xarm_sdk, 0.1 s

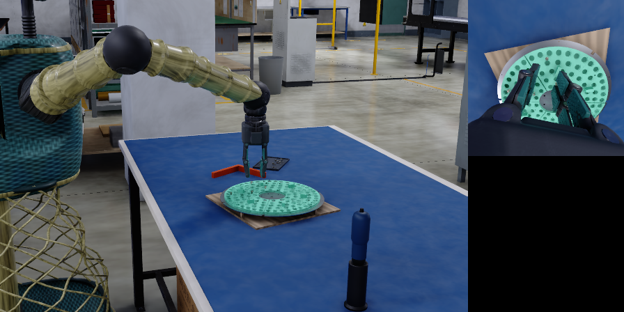R 656 -491 87, 0 0 -100, 95 -31 0, 34. Base. Camera -30 -2162 646, 33 90 -27, 94 -35 0
arm.set_servo_cartesian([656.4, -491.1, 87.0, 179.8, 0.1, 72.1])
arm.set_gripper_position(259)
base.move(0.0, 0.0, 0.0)

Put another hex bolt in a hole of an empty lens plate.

arm.set_servo_cartesian([681.0, -456.1, 87.6, 180.0, -0.7, 75.0])
arm.set_gripper_position(291)
base.move(0.0, 0.1, 0.0)
